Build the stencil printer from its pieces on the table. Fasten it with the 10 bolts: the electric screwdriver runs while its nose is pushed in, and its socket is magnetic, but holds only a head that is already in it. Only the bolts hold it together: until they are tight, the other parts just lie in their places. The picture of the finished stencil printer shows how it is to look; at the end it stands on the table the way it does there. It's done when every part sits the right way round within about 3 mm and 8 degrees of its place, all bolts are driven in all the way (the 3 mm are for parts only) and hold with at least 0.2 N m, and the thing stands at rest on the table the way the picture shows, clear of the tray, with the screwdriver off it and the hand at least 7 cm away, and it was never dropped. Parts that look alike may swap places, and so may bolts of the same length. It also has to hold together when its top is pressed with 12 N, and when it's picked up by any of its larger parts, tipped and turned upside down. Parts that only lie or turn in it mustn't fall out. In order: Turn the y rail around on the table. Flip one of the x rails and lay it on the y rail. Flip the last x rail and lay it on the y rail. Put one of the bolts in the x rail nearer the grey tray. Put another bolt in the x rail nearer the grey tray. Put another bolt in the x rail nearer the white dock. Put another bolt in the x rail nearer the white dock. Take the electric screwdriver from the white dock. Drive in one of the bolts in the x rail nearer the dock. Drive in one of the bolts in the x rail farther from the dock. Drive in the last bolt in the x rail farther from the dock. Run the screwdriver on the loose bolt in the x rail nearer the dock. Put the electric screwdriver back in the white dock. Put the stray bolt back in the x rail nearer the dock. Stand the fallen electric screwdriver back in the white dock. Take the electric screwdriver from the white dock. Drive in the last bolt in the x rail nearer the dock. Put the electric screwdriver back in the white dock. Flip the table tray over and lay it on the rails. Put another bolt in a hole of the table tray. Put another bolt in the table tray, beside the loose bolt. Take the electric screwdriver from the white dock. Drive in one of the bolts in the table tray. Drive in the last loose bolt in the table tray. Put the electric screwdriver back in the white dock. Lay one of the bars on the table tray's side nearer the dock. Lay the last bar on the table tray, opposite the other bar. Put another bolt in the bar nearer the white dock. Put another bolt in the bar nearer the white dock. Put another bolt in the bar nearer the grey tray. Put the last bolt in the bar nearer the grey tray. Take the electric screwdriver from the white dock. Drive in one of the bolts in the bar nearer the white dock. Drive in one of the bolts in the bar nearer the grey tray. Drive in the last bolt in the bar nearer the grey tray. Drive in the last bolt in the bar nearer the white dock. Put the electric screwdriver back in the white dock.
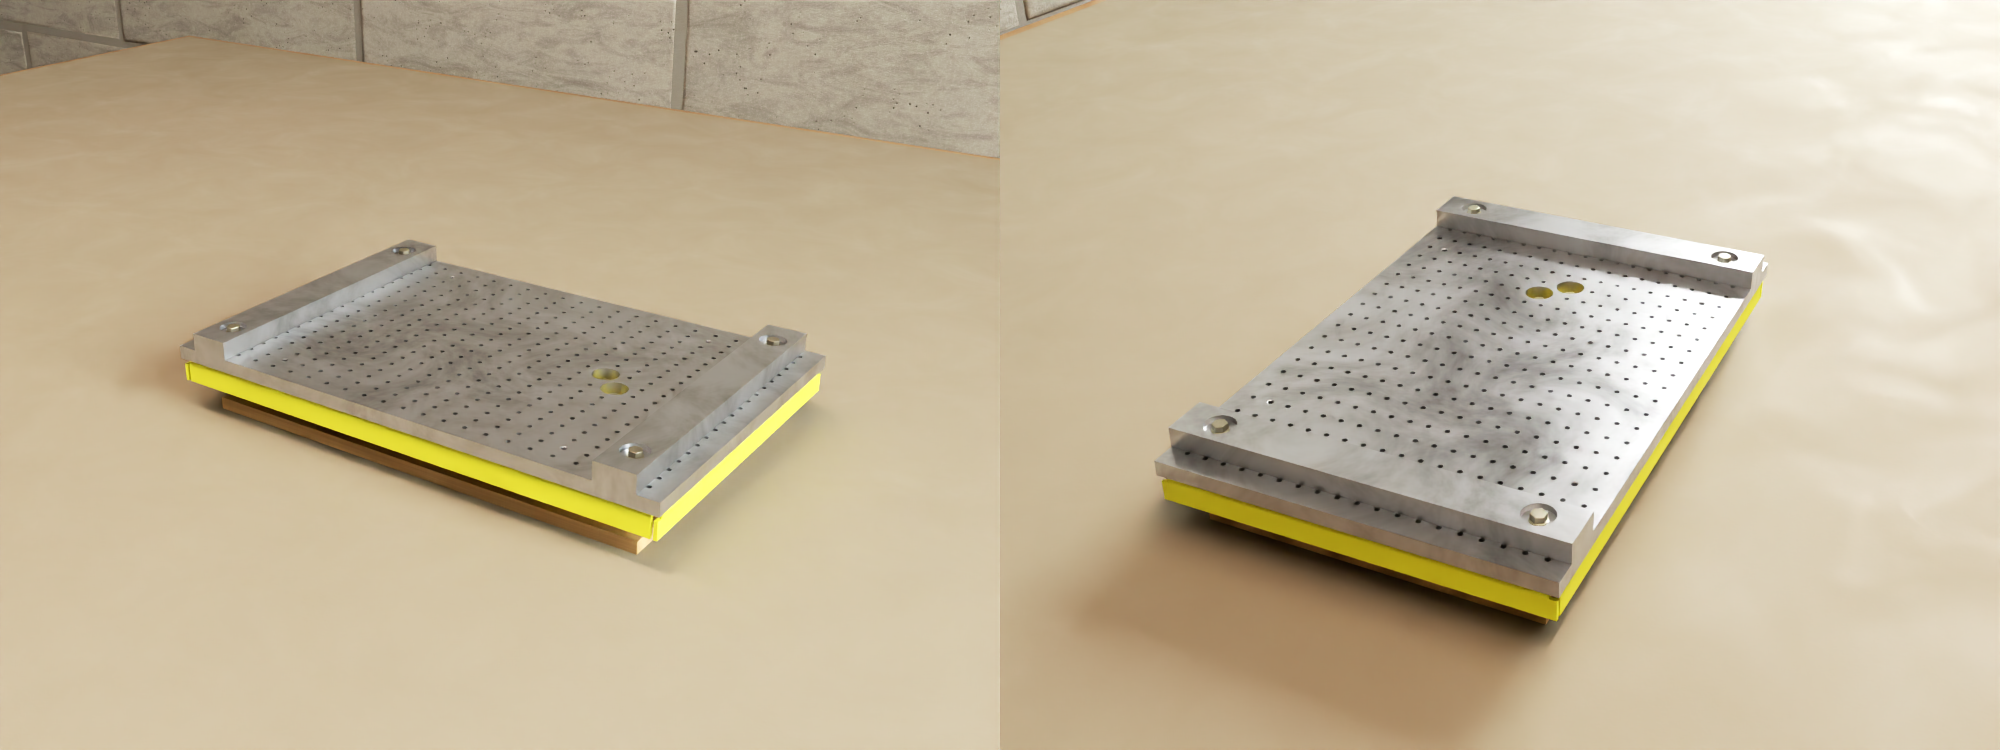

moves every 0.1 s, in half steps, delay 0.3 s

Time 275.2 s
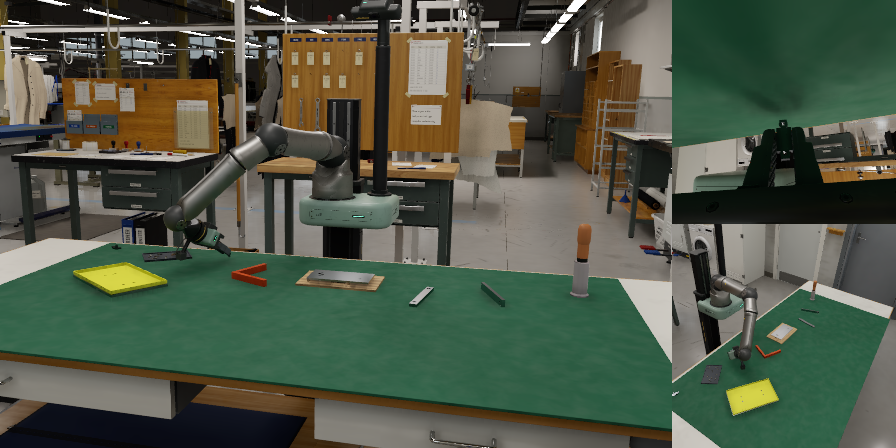C511 R418629766551558564421501561014e455538750

R493508488492500506500
R491508486485500511500
R491508488480500516500
R492508490475500521500
R494506490472500522500
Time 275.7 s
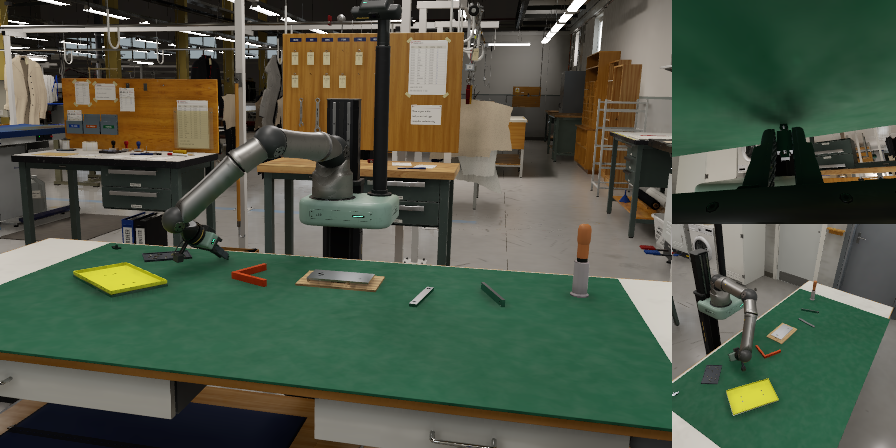C511 R416632763549562562421501561014e454540750

R494504492470500522500
R494504492470500524500
R495504495472500524500
R497504495472500522500
R497504495470500522500
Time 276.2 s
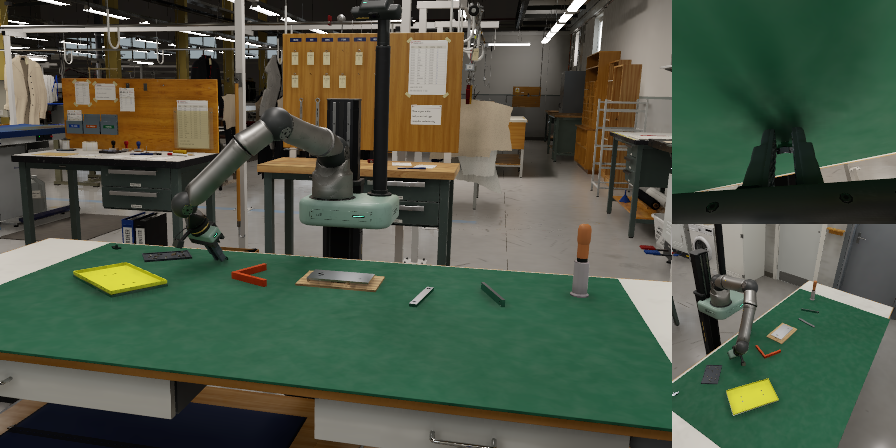C511 R414634761535583543421501561014e459527751

R497504497470500524500
R499506498472500524500
R499506496472500522500
R499502498475500519500
R498500500480500514500
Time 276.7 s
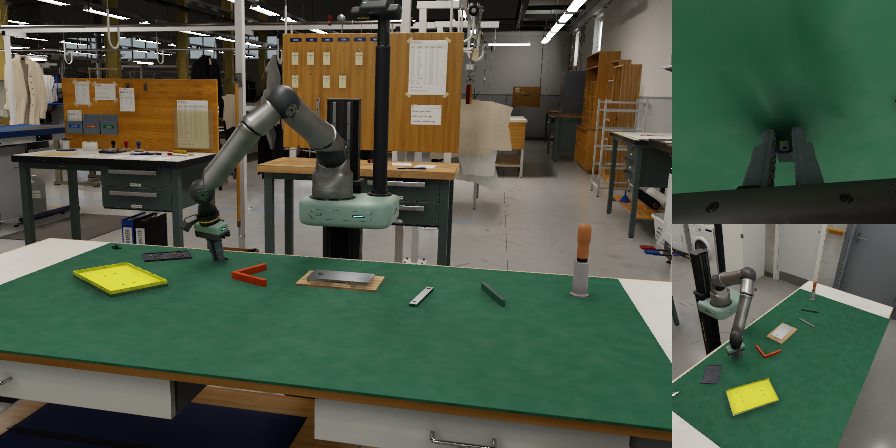C511 R413635759514598517421501561014e463511756

R498502500488500509500
hold
hold
hold
hold
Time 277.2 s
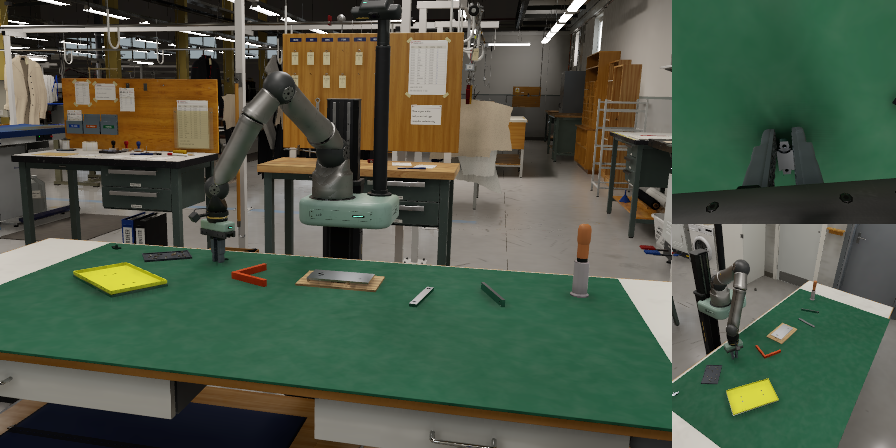C511 R413636759500600499421500561014e460500765

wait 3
R500500500500500500510
hold
hold
R502498500
R503498503
R504500507
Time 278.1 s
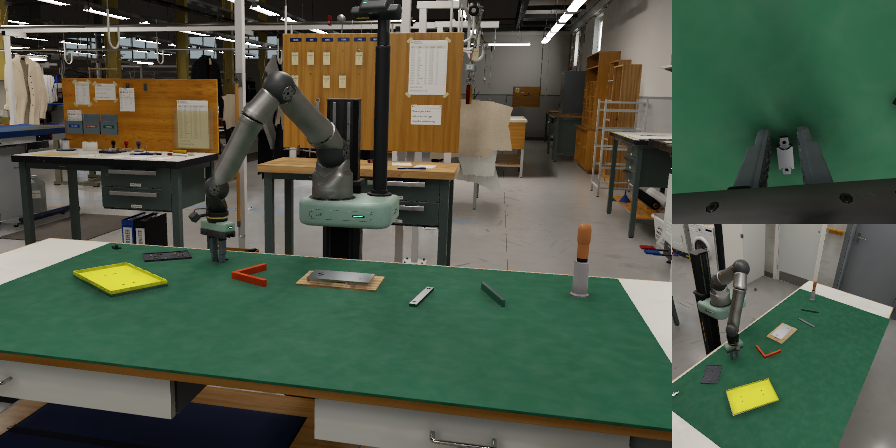C511 R413636759500600499421500561024e460500765

R507500512
R507500512
R508500510
R508500508
R505500505
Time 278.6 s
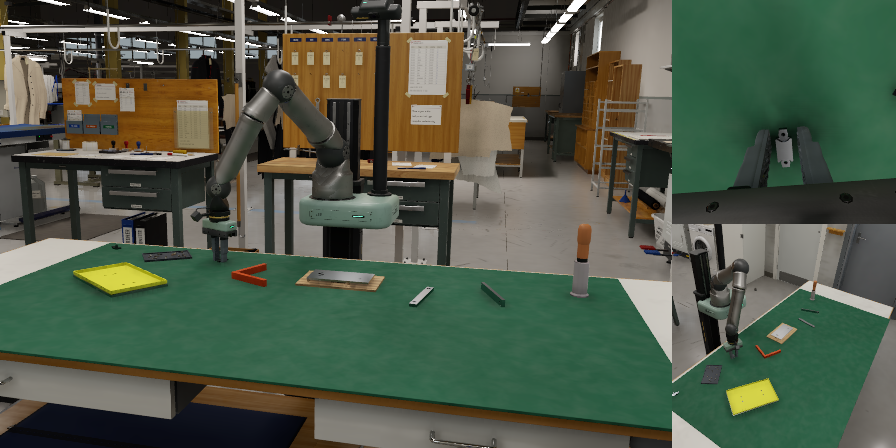C511 R414635761500600499421500561024e460499766

R501500502
hold
hold
hold
hold
hold
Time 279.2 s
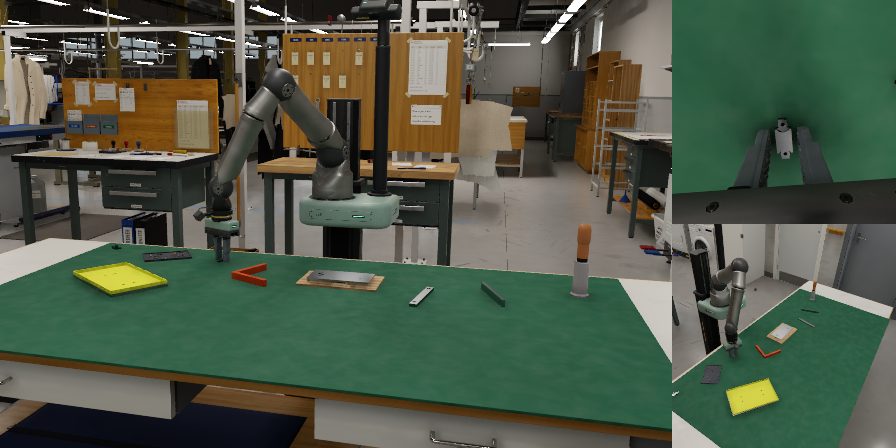C511 R415635762500600499421500561024e460498767

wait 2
R500500500500500500493
hold
R500500500500500500493
hold
R500500502500500500495
hold
R500500500500500500495
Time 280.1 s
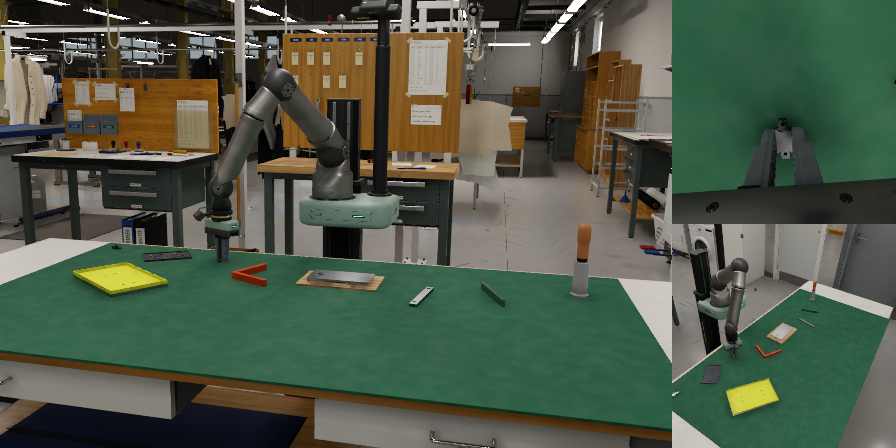C511 R415635762500600499421500561014e460498767

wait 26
R500498500
R500494500
R505486497
R509476496
R518464492500496500500
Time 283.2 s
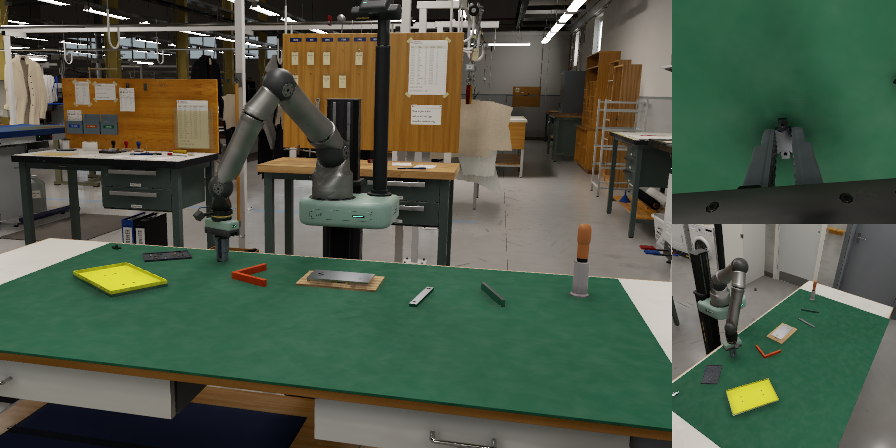C511 R415635762500600499421500561013e460498767

R527454488
R538448480500494500500
R548450472500492500500e558462514
R560458465502492500500
R566468462502492500500
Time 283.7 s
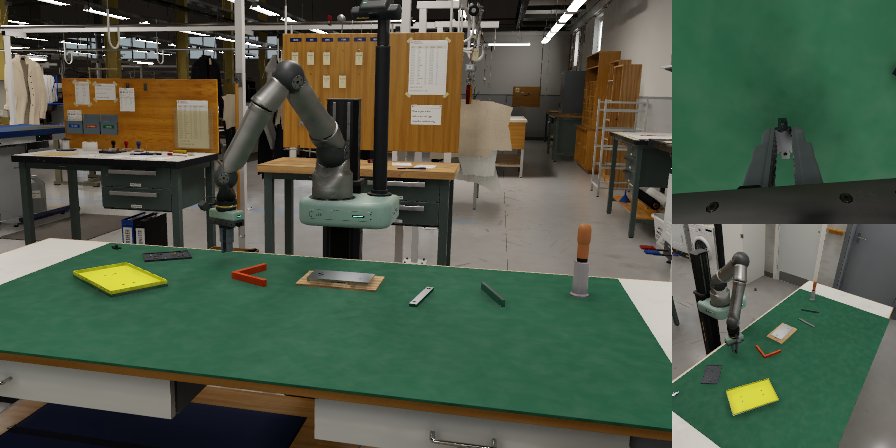C511 R420625760500600499419500559013e467492768

R576480456500490498500
R582492456500490498500
R586498450500490500500
R588502451500492500500
R588502451500492500500
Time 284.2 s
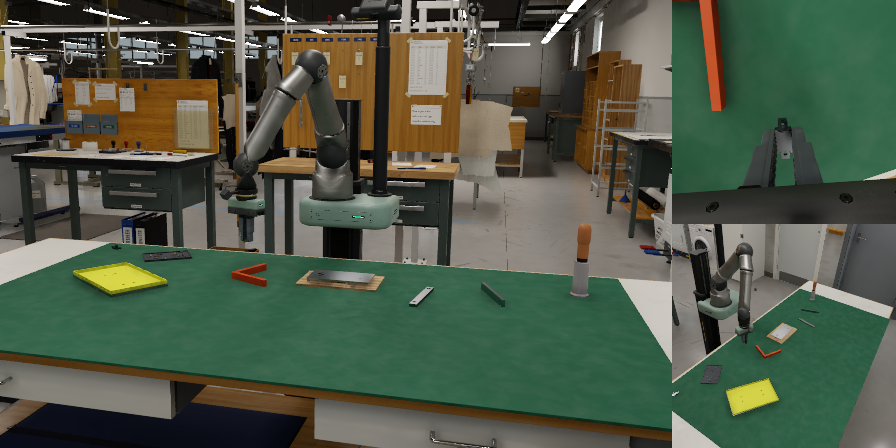C511 R439616750500600499414500552013e485484770

R588500451500490500500
R588500451500490498500
R586502450500492498500
R584502450498492500500
R586500450498490500500
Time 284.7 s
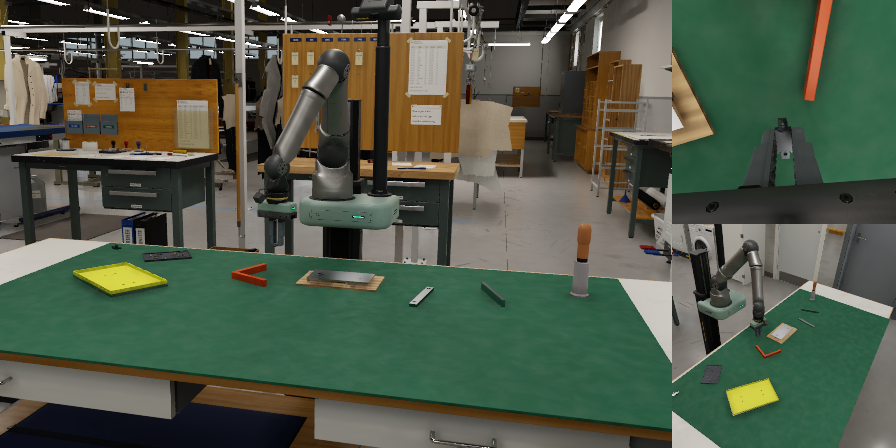C511 R461616737500600500411500545013e502483769

R586500450500490500500
R588502451500492500500e567520495
R587500453500492500500e577526497
R585496452500490500500e578528502
R585500452500490500500e578534502
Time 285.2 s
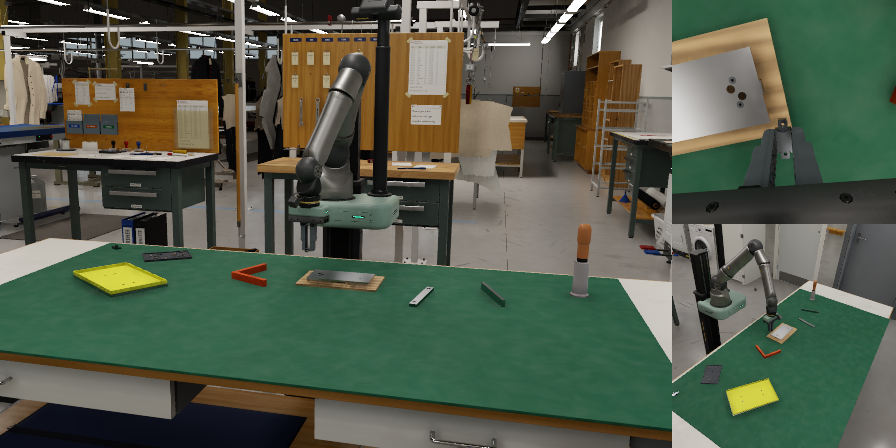C511 R488617722500600500407500536013e518486767

R585504454498490500500
R578512459498492500500e556536499
R566518464500494498500e555544494
R554524472500494498500
R536526478500496500500
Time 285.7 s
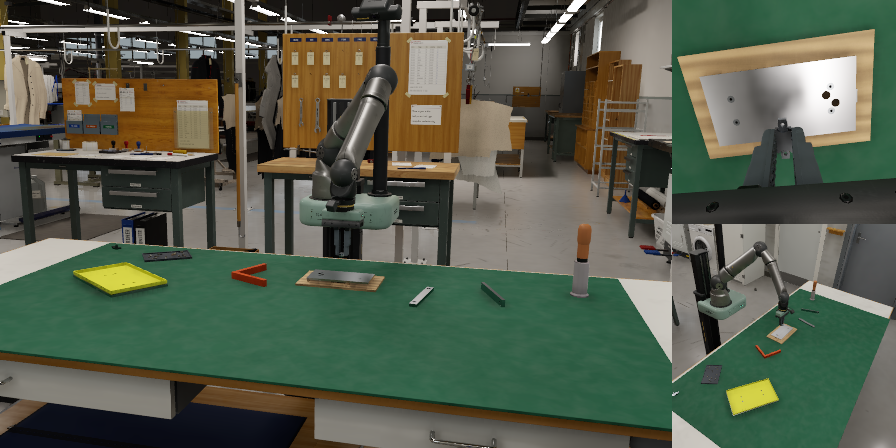C511 R512617709500600499404500527013e538494768

R522526487
R514526493
R505520497498498500500
R500512498
R500508500500500500500
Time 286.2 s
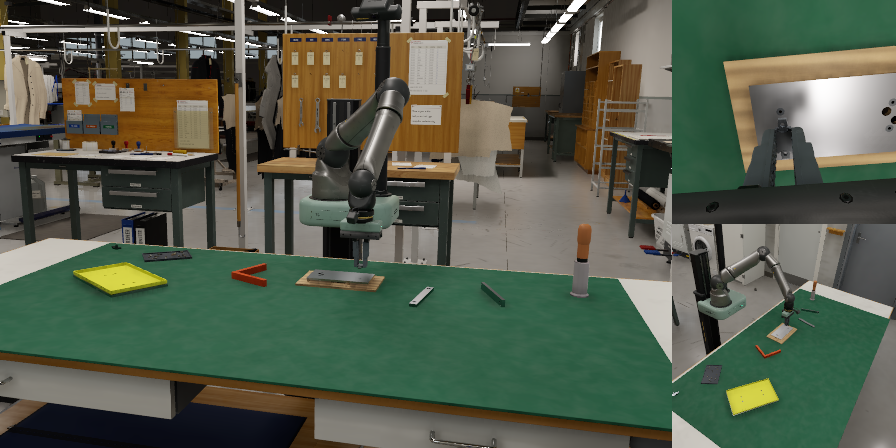C511 R523624703501600500403501524013e547504765

hold
hold
hold
hold
hold
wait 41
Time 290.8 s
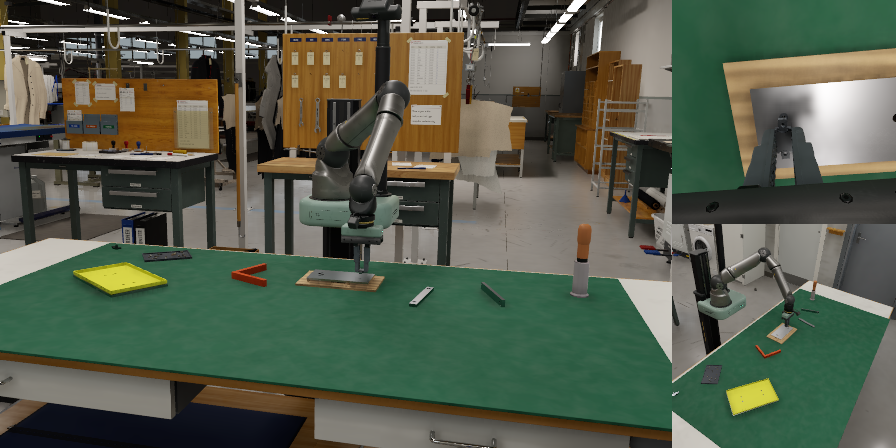C511 R523627703501600500403501523013e547506764

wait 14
R500504502
R500508502
R498514500502500499500
R500514500
R500512500
R500506502
hold
hold
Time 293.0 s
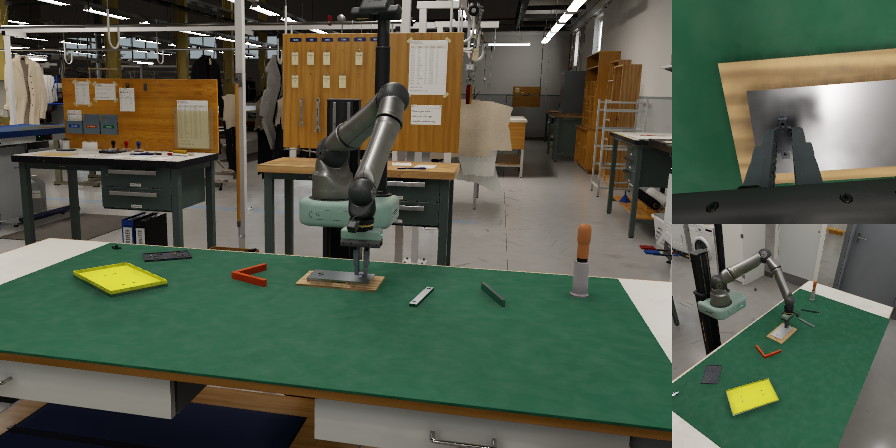C511 R523630703501600501403501523013e547507762

hold
R500500500502500500500
hold
hold
hold
hold
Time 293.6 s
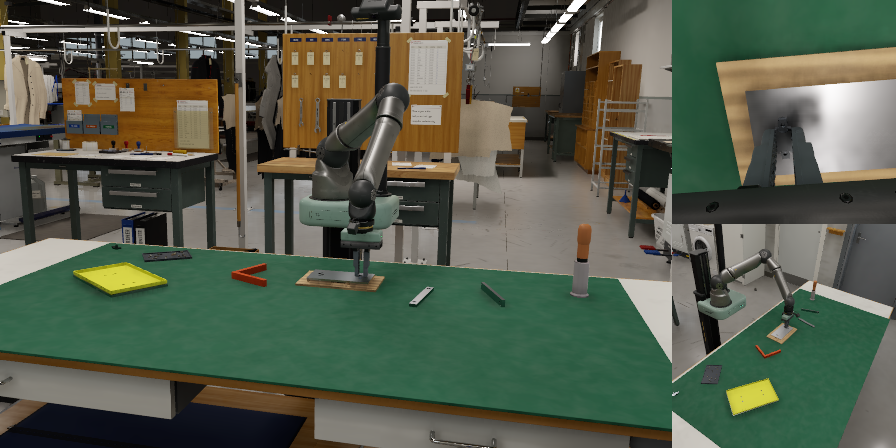C511 R523630703501600501403501523013e547508762

hold
hold
R500502498
R499504498
hold
R500504500
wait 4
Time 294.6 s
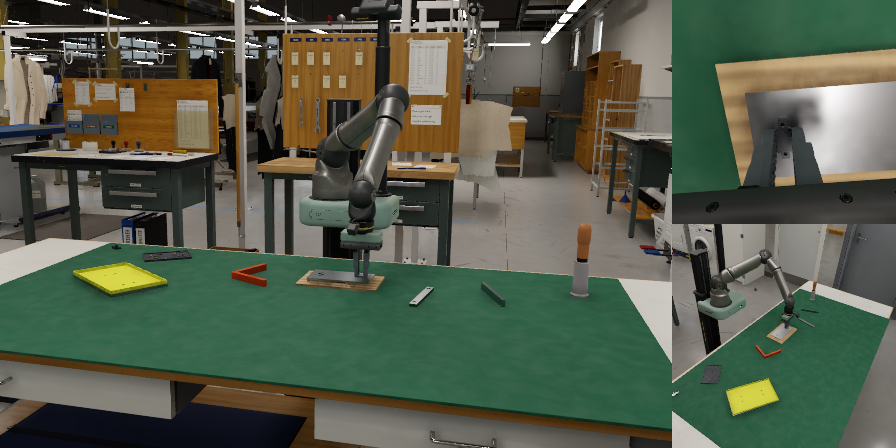C511 R523631703501600501403501523013e547509761

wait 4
R500504500500500500514
R500504500500500500512
hold
hold
R500498500
R500490500
R500478502
R500466502
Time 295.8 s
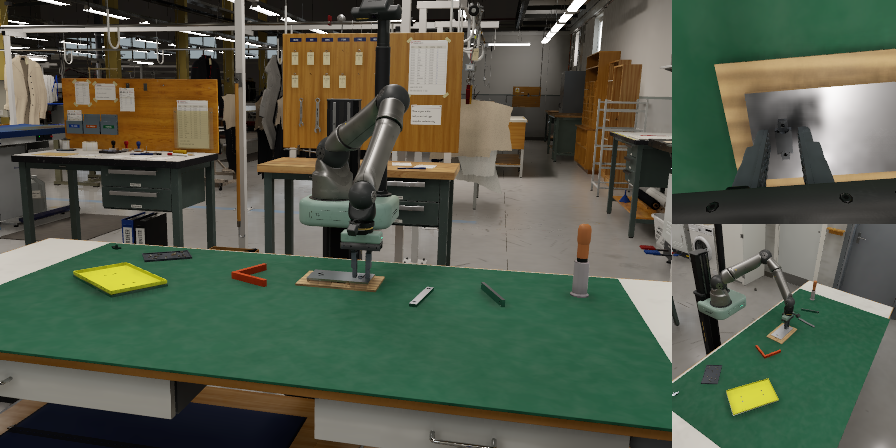C511 R523631703501600501403501523025e547509761

R500458500
R500466498
R502478499
R502490499
hold
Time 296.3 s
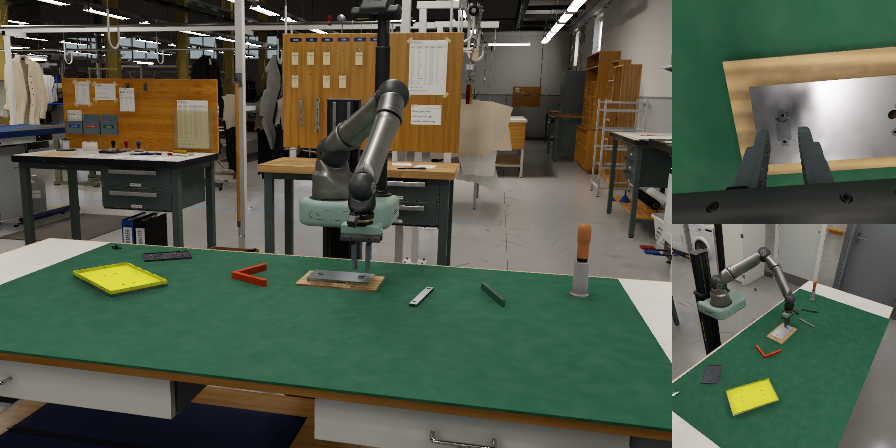C511 R523624703501600501403501523025e547504764

hold
hold
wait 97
B500495500
B500486500
B500475500
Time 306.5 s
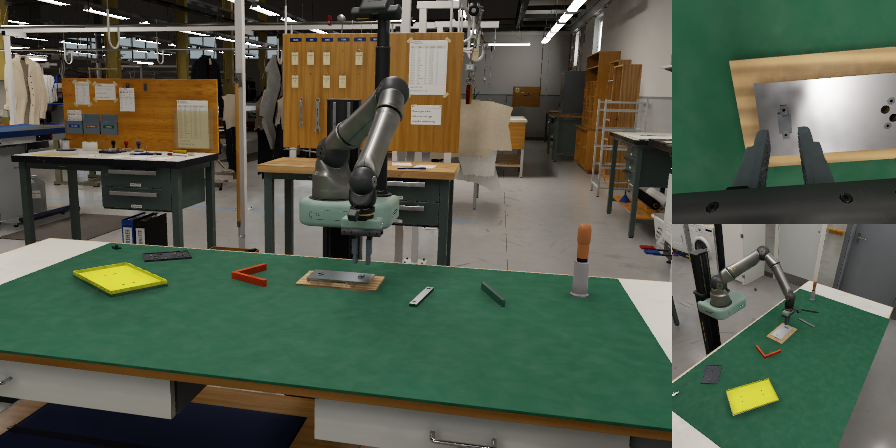C511 R523621703501600501403501523025e547503766

B500464500
B500455500
B500448500
B500443500
B500439500
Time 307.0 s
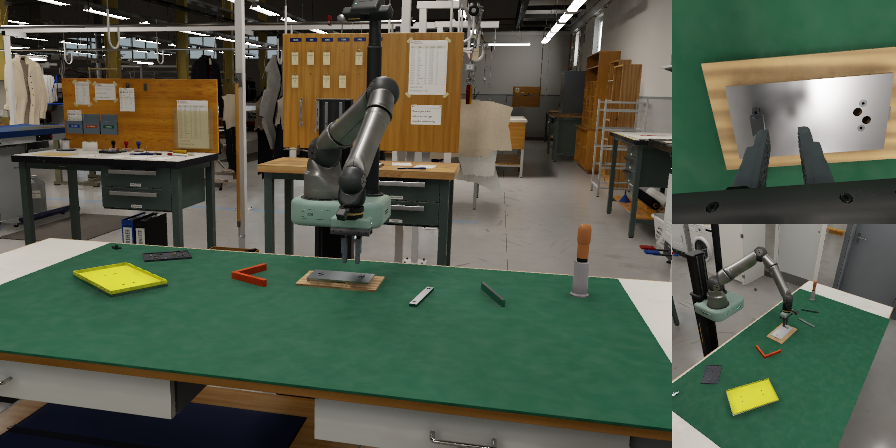C511 R514621705501600501403501523025e537503768

B501436500
B501435500
B500436500
B500439500
R500500500 B500444500
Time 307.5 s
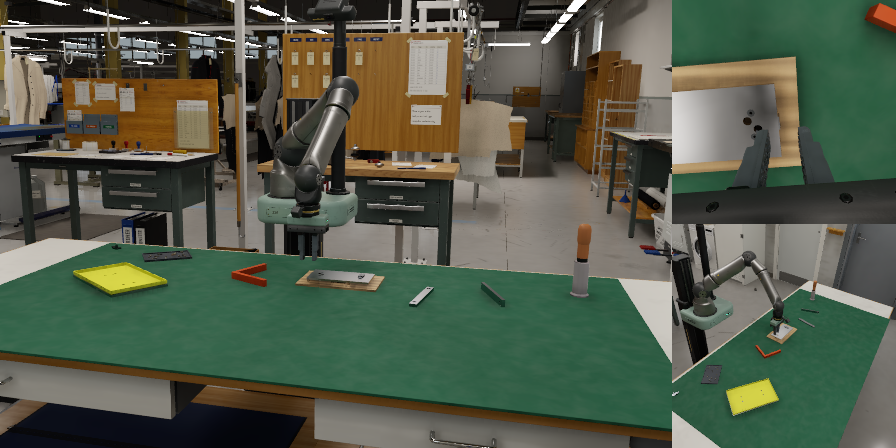C511 R482621713501600501403501523025e505503776

B500451501
B500458501
B500467500
B500477500
B500488500
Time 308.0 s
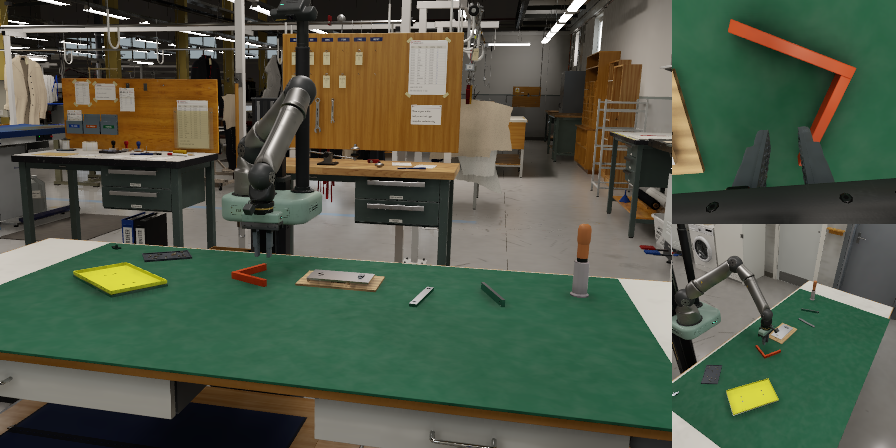C511 R450621721501600501403501523025e474503784

hold
hold
hold
hold
hold
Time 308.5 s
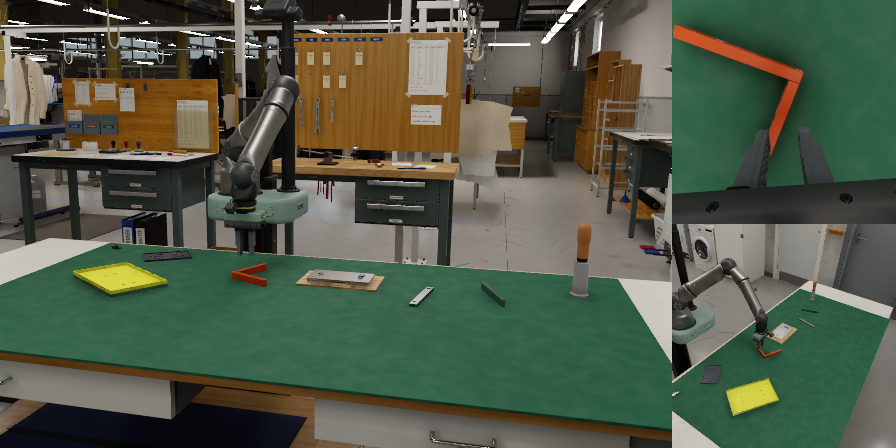C511 R439621724501600501403501523025e463503786

hold
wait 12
R495496503499498498500
R486490509499496498500
R474484516495492495500
R464484522494488492500
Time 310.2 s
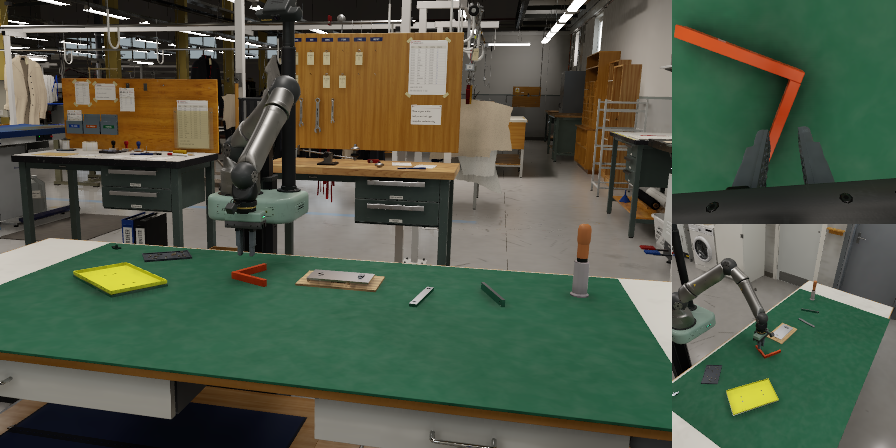C511 R439621724501600501403501523025e463503786

R449482531493484488500
R437482539491482486500
R427486547487480485500
R422490552485476484500
R418494553485476486500
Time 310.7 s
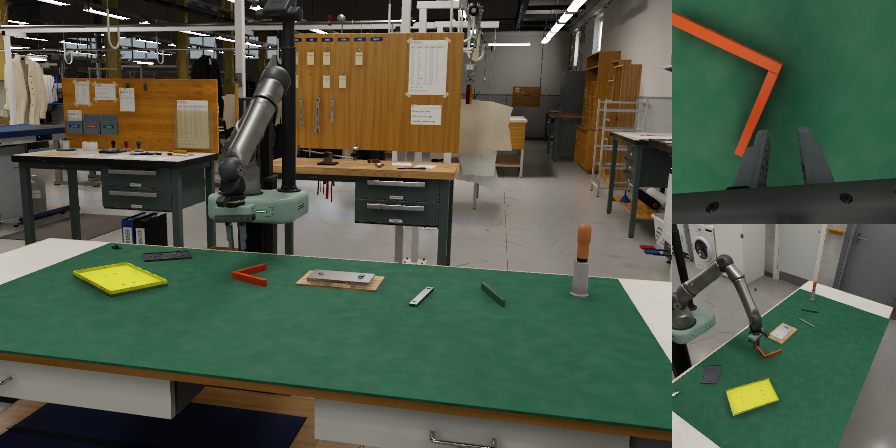C511 R431617729508600497401508514025e453494788

R418498553485476486505
R418498553483476486500
R418498551483476486496
R420500553483476486500e415502505
R420502553480478487500
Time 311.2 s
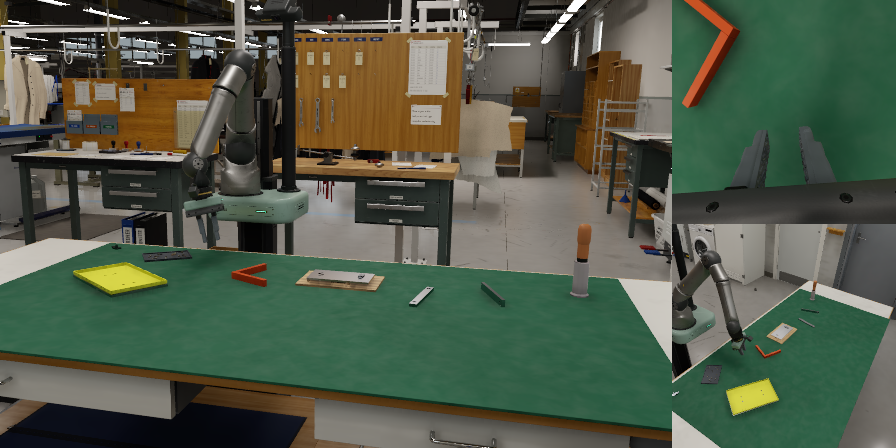C511 R409615743523596486403522490030e424482790

R418500553480478487500
R415498554480478487500
R415498554480478489500
R415498554478480491505
R415498556478480489500
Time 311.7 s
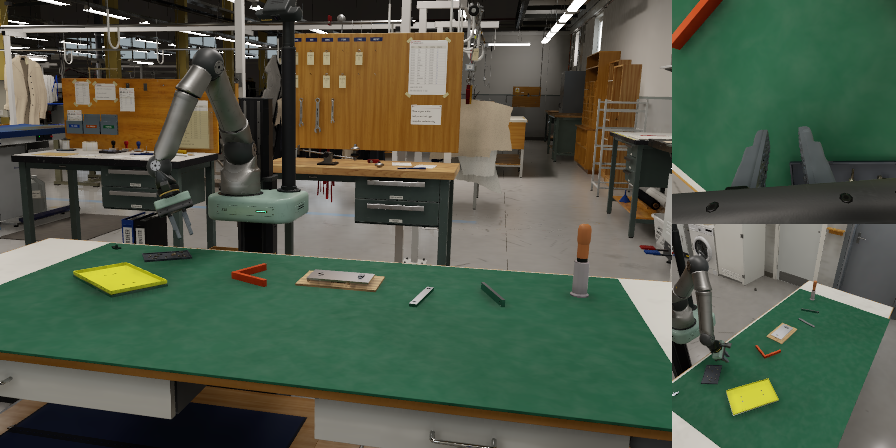C511 R388615756538590477410530468026e399482793

R415498556476480488500
R415500554476482490500
R415500554475482492506
R417500554475482492506
R417500554475484492497
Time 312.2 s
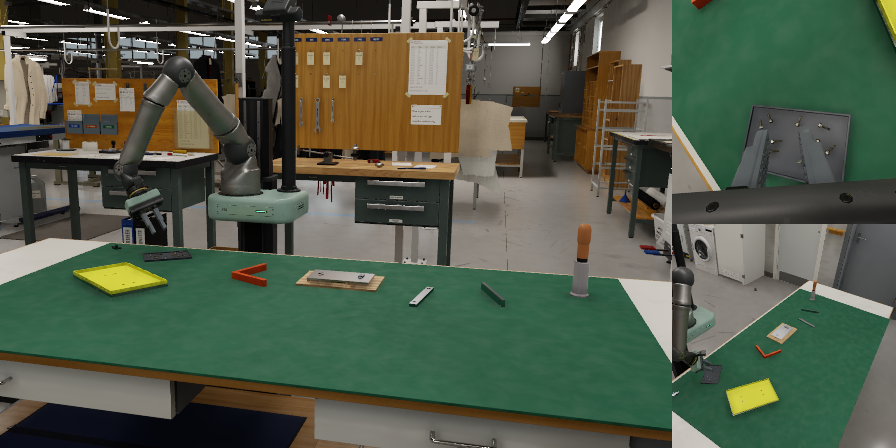C511 R364614772553579469423529444026e375490797

R415500554473484492500e424556535
R413502556473486492500
R417504556473486492500
R422506553475488494500
R435516542479490495500
